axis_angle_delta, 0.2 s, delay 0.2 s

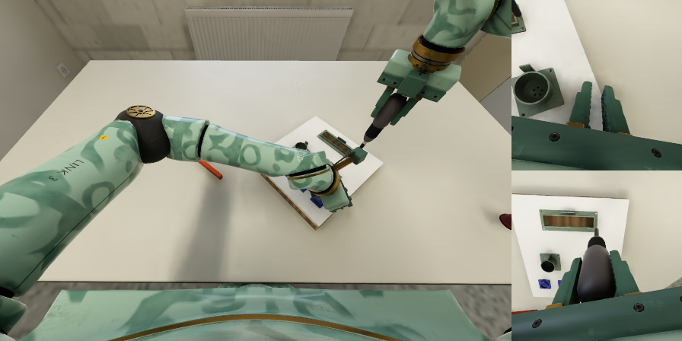R 511 -304 212, 0 1 -100, -57 -82 0, 34. L 378 -235 61, 9 -66 -74, -99 -15 1, 15. Base. Head 0 58. Camera 172 0 511, 53 0 -85, 0 -100 0

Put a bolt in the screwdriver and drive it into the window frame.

right position: 0.0 0.0 0.2; rotation: 0.61 -0.79 -0.05 0.1; gripper: 0.0
left position: 0.0 -0.2 -1.4; rotation: -0.04 -0.31 0.95 0.6
base: 0.0 0.0 0.0
